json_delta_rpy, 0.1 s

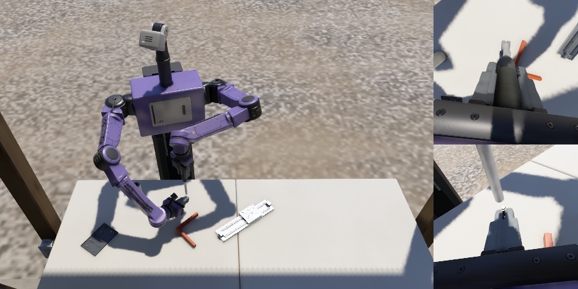R 420 -8 79, -61 69 -39, 75 66 0, 2. L 413 -1 264, 0 0 -100, 81 59 0, 29. Base. Camera 1498 -99 1486, -70 16 -70, 24 97 -2

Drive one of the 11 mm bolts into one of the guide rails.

{"right": {"grip": 0.00}, "left": {"position": {"x": -0.2, "y": 0.2, "z": -3.5}, "grip": 0.00}}
